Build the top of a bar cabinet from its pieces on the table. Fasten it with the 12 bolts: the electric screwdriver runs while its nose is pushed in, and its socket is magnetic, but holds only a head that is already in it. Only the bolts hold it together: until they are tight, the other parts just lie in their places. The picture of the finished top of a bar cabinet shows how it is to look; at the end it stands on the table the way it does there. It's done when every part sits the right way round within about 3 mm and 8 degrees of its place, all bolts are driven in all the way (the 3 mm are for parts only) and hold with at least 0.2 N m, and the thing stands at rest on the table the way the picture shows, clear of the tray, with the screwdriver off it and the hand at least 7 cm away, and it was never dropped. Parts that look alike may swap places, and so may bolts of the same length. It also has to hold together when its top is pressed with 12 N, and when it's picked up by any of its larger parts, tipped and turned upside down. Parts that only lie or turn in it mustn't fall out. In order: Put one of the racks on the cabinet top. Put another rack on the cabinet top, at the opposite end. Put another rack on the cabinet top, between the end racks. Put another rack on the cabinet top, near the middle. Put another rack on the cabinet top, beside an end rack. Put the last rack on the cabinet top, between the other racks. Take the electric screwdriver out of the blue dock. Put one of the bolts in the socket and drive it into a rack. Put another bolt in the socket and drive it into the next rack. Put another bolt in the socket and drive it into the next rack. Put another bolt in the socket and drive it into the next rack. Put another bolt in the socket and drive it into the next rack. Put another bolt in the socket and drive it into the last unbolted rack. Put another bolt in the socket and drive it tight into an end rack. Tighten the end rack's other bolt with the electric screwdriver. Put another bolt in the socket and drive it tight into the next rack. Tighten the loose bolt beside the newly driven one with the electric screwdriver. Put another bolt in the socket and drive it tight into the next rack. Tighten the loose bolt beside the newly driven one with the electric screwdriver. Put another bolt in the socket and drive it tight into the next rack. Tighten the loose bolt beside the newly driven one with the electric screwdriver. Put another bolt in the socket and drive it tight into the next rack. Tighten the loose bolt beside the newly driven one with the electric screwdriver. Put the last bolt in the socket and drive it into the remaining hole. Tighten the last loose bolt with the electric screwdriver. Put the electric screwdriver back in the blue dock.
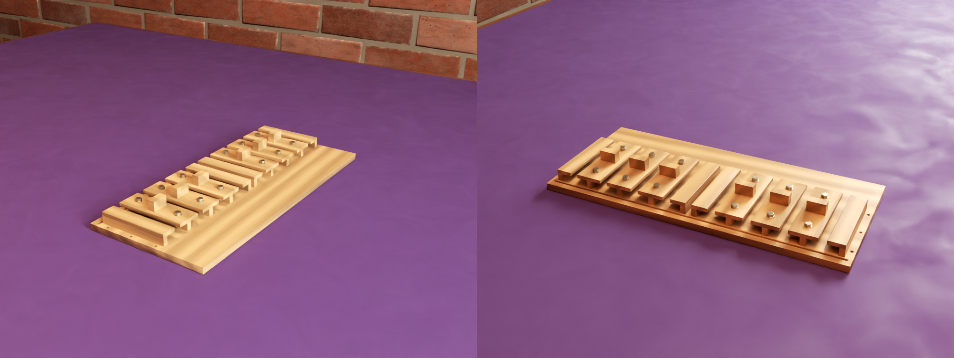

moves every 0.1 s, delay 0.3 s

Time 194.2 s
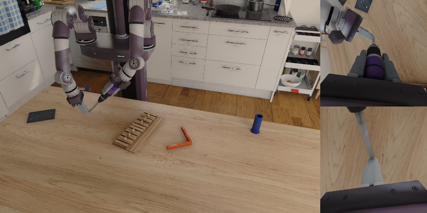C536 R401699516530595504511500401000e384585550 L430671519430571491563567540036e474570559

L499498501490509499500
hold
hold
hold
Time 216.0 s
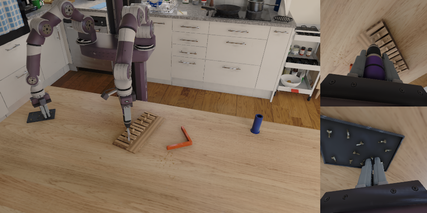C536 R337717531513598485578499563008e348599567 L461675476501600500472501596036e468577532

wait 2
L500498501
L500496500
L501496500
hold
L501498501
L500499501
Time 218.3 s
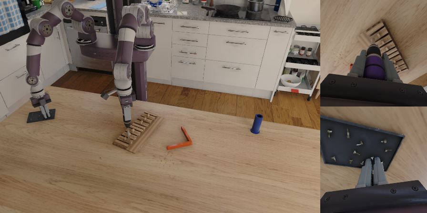C536 R337717530513598485578499563008e348599567 L462675476500600500472500596036e469577532

hold
L500499501
hold
hold
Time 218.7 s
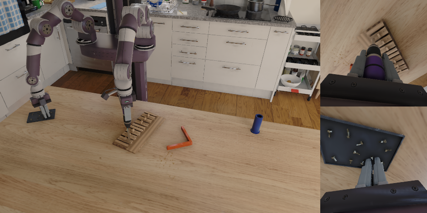C536 R337717530513598485578499563008e348599567 L462676476500600500472500596036e469577532

hold
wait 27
R501499501500500500492 L501500501
L501502501
L500504501
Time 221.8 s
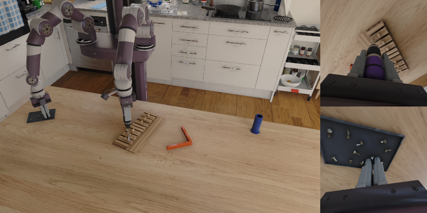C536 R337717530513598485578499563008e348599567 L462676476501600500472500596036e469577532

L500504501
R500496500 L500504501
R500489501
R504482499500502499500
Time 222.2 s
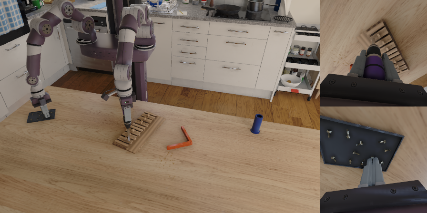C536 R337717531513598485578499563002e348599567 L462676476501600500472500596036e468578532

R510477496500506497500
R521478491500515494500
R535486486501525489500
R546494482503531486500
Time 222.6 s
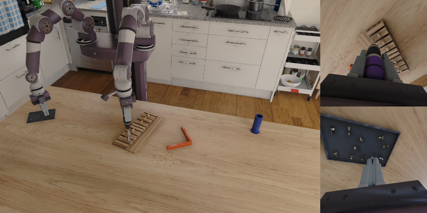C536 R339710530514598484580498560002e350594568 L461676476501600500472500596036e468578532

R551497479504534483500
R553498478504535482500 L501502501
R553497478505536481500
R554497477507535481500
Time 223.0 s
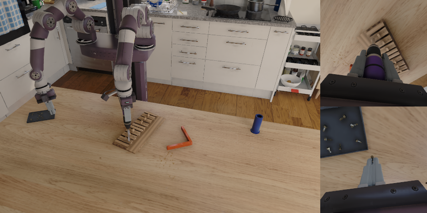C536 R356707523523595480596481521002e357591565 L462677476501600500472500596036e468578532

R555497476508534480500 L501501501
R555497475508534480500
R553496474509534479500
R551496474511533478500 L500501501
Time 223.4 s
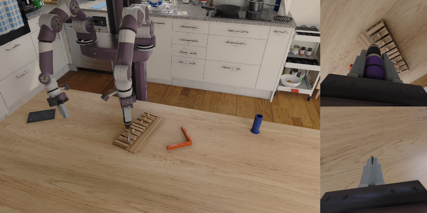C536 R378706513536590474585457470002e367593559 L462676476500600500472500596036e469578532

R550495473512532478500
R549495473513531478500
R548494474514530477500
R548495473515530477500
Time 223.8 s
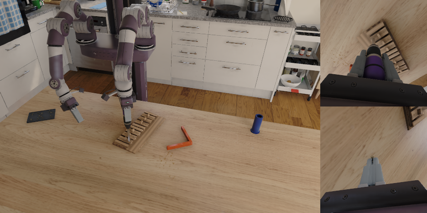C536 R400705502547582468545446429002e377597554 L462676476500600500472500596036e469578532

R548496472516529476500
R548497472517528476500
R548497471518527476500
R546499472517524477500
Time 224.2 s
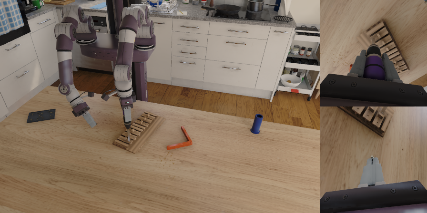C536 R421703490557573463494458409002e386603549 L462676476500600500472500596036e469578532

R541502476515520479500
R531508482511515485500
R520515488506509491500
R512518493502504496500
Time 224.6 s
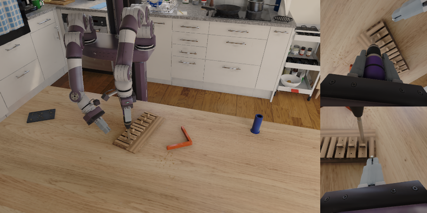C536 R440703478566563459454491412002e395613546 L462676476500600500472500596036e469578532

R507516496
R503512498
R500509500
R498507501
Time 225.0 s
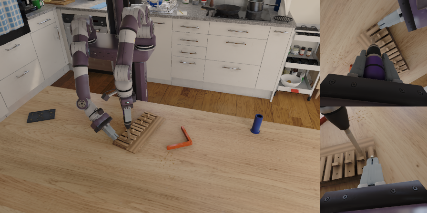C536 R446709474567560457447500415002e399625546 L462676476500600500472500596036e469578532

R498508502 L500501501
R498509503
hold
hold
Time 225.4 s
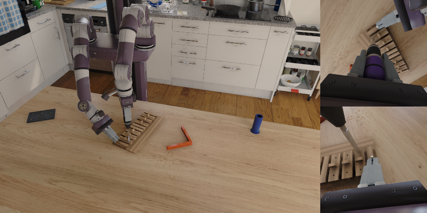C536 R447711474568559456447499415002e399628547 L462676476500600499472501596036e469578532

hold
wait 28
L500499501
L500495502
L499488504500500501500
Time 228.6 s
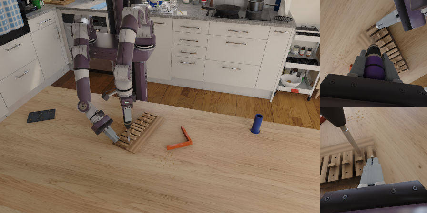C536 R447711474568559456447499415002e398628547 L462676476500600500472500596036e469578531

L496480507500501503500
L493479511500502505500
L492483515499502507500
R499506502 L489486520499502510500
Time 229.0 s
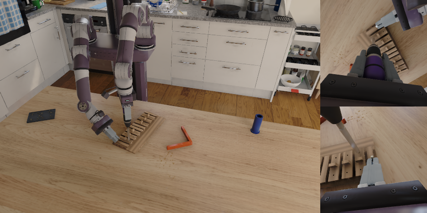C536 R447711474568559457447500415002e398628547 L461672478498600499472500596036e469574534

R499502503 L487489524499502513500
R494493506501500502500 L485492527498503514500
R488483511501499503500 L484494530498503514500
R480478516500496505500 L483494532498503514500
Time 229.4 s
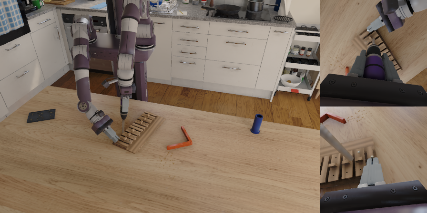C536 R447711474568559457446500416002e399627547 L457667485484599497475499597036e471566540

R474482523501493508500 L482494532498503515500
R467488528502491510500 L482496531497504515500
R462493532502488513500 L482497529497503515500
R457497534503485515500 L482498528497503514500
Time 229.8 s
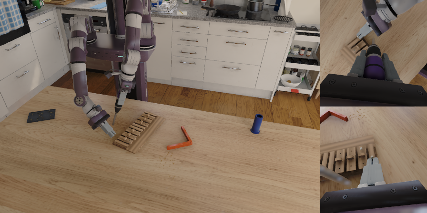C536 R439704480565564460450496413002e395613546 L450665497464593495480497598036e474560547

R455500535504484516500 L481500528497503514500
R455500536504483515500 L480502528497503514500
R456499538505482514500 L480504525497503513500
R457499536505482514500 L481506522497502511500
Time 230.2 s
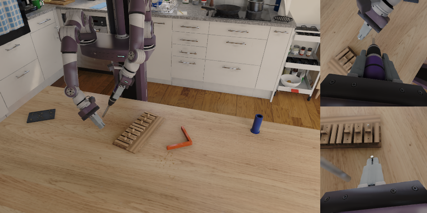C536 R423702493557578474469491405002e388600547 L442665509446584493485499599036e475560553

R458501533505482513500 L482507518498502509500
R463502530506484510500 L485508513499501507500
R471502526505487508500 L488508507499501505500
R479501519504490506500 L491507504
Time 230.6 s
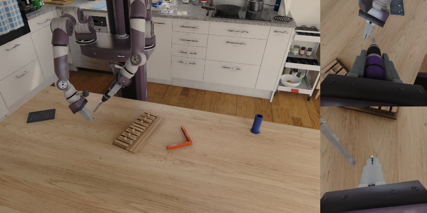C536 R405702507546588491495493400002e380592549 L434668518433574492488500599036e475564555

R486500513503493504500 L494504502
R492500508 L497501502
hold
L500499501
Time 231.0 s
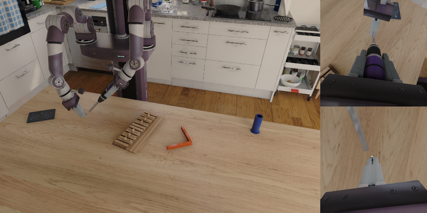C536 R395702515539592503510499400002e377590549 L430672519430571492489501599036e473568554

hold
hold
hold
hold
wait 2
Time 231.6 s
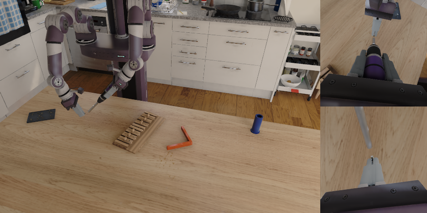C536 R395703515538592504511499401002e377590549 L429672519430571492489501599036e473568554

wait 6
R506498502
R513497502
R513496502
R508495502
R503494501
R502496501 L500498501
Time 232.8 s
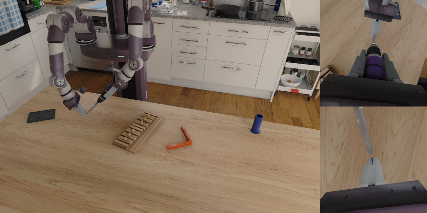C536 R398702516538592504511499401002e379589549 L429672519430571492489501599036e473568554

R502498502
R503500502
R502499503
R499498503
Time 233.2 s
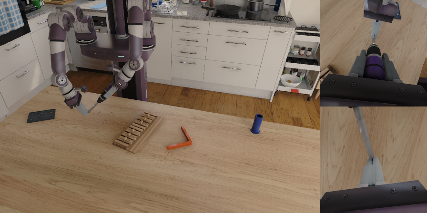C536 R400700516538592503511499401002e380588550 L430672519430571492489501599036e473568554

R498497502
R498497500
R499497498
R500498497
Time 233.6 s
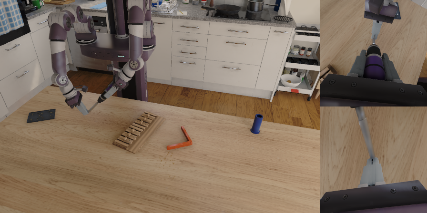C536 R400700517538592504511499401002e380587550 L430672519430571492489501599036e473568554

R501500498
R502501501
R502500503
R501499504
